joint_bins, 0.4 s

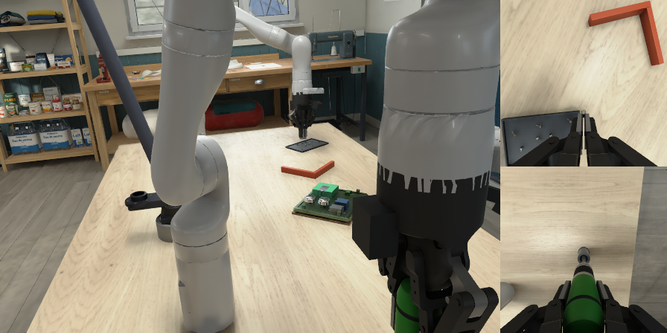R joints -46 16 23 100 -7 65 71, 238 -688 1010, 0 0 -100, 0 -100 0, 37. L joints -63 59 -66 95 47 67 50, 471 496 843, -6 -18 -98, -90 -42 13, 2. Camera 71 -945 1265, 12 93 -34, 99 -16 -7

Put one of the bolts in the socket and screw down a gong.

138 115 125 114 132 158 112 85 133 150 102 129 106 141 163 1
